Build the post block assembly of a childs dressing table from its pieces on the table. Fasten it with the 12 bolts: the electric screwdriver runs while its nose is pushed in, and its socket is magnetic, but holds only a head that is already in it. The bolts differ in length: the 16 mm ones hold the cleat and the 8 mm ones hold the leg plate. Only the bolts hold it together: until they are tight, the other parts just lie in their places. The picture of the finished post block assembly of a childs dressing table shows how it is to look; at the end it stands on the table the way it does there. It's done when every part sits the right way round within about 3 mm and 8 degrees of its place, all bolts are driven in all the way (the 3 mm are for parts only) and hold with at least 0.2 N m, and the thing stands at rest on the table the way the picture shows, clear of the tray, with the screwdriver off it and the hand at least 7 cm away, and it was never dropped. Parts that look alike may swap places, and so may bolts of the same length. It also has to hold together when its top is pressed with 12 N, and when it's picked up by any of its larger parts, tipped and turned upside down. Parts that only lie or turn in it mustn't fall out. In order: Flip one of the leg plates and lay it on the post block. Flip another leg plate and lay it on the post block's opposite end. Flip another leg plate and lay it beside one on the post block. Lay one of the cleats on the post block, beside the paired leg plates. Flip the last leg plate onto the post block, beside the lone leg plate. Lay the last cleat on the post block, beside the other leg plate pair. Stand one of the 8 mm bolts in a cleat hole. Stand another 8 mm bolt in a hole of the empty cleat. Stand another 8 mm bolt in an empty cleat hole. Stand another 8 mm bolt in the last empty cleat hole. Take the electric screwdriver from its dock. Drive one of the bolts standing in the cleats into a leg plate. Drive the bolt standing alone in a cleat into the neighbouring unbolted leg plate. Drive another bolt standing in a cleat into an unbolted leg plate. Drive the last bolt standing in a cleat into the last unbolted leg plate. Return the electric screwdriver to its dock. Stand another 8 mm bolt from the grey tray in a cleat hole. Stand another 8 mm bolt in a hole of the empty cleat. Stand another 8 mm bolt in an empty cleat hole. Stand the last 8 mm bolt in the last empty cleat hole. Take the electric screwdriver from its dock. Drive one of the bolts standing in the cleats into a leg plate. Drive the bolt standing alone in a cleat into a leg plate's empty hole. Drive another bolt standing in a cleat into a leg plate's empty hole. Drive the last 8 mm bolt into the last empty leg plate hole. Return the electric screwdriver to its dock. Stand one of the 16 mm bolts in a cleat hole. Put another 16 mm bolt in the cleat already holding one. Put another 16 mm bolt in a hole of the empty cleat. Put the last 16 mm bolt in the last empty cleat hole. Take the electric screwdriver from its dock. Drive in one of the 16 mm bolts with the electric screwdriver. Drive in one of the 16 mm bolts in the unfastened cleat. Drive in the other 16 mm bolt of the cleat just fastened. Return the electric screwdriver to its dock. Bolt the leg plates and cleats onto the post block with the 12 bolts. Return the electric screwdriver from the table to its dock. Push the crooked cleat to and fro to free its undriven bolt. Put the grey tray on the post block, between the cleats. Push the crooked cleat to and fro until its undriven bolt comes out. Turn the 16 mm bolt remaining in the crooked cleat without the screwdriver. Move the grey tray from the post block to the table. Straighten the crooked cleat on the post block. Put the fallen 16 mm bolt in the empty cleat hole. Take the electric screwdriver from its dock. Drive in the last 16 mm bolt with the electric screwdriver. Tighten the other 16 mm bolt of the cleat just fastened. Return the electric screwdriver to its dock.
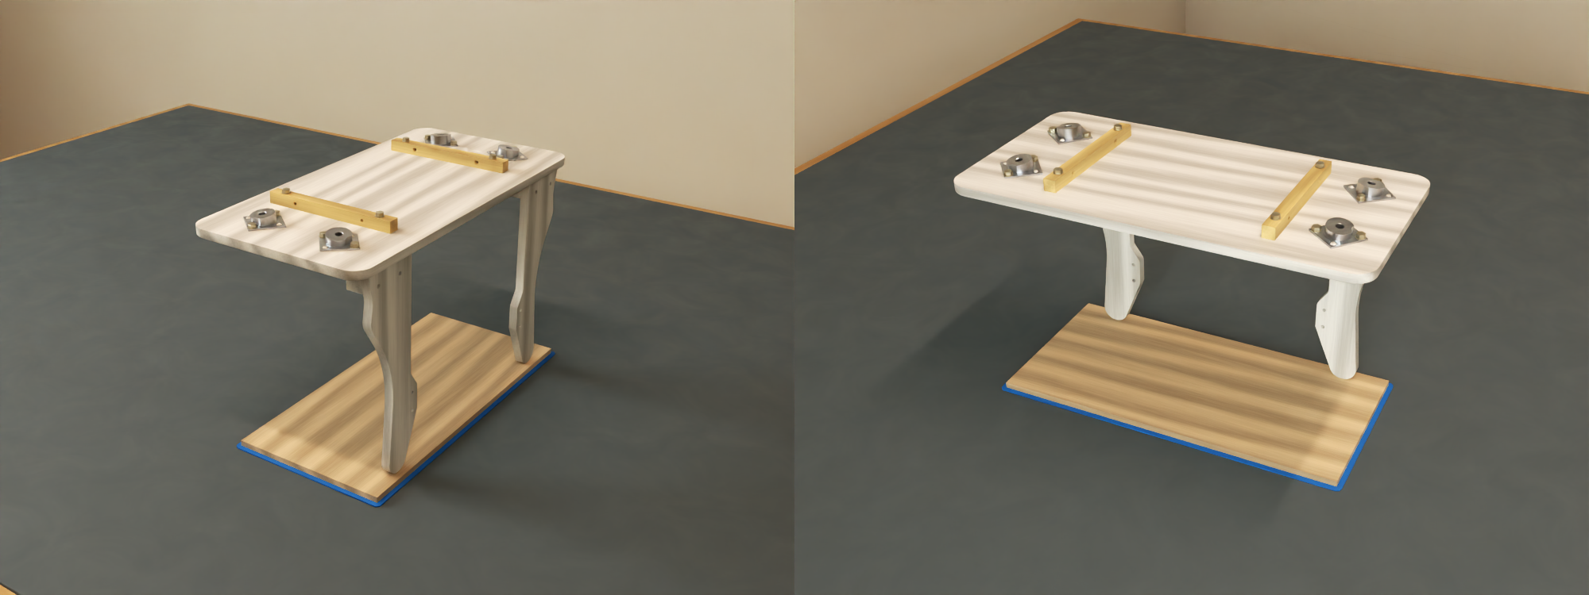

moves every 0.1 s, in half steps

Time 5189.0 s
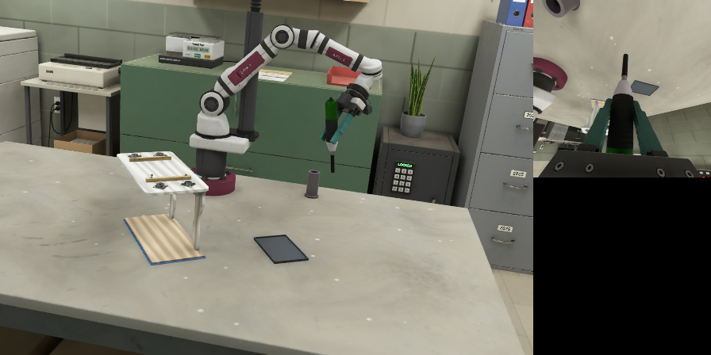C519 R553605661455581463559496420035

R483476396498502491500
R477474398497500492500
R473472400495500494500
R466472403495502496500
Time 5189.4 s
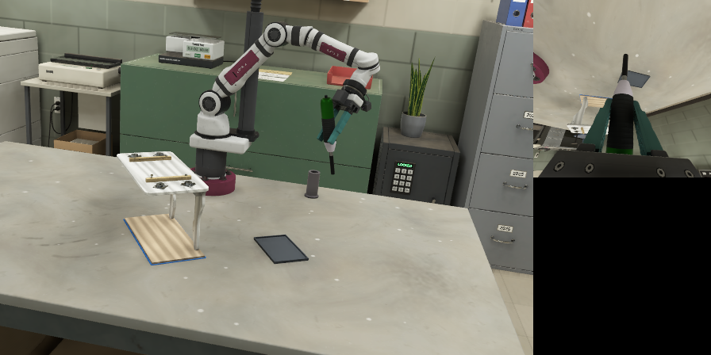C519 R548600639459583463558492419035

R458474404495502496500
R450476405495502496500
R444476407493502498500
R440476410
